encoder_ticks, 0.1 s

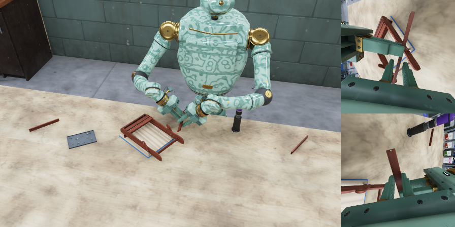R joints 34 30 -28 108 109 -102 74, 445 -95 147, -1 71 -71, 0 71 71, 18. L joints 59 15 -61 88 96 -75 78, 485 -83 145, 0 -70 -71, 0 71 -70, 22. Torso joints 313. Base. Camera 1658 133 1214, -74 -17 -65, -22 97 0
2440,2393,1729,3276,3286,884,2892,18,2723,2219,1349,3054,3136,1193,2931,22,313,0,0,2048

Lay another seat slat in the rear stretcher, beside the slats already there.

2440,2394,1729,3277,3286,884,2893,13,2723,2219,1348,3054,3136,1193,2931,36,313,0,0,2048
